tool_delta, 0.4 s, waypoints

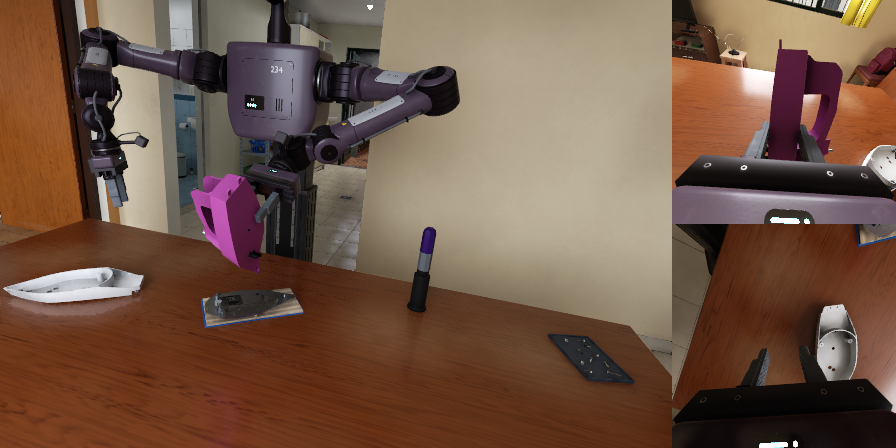R -542 305 952, 15 99 2, 25 -2 -97, 43. L -154 236 720, -34 47 -81, -94 -10 33, 38. Base. Camera 493, 3 32 95, 100 -8 0

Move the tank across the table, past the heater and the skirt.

R534539486492531527500 L481556497482523491491 B500500500
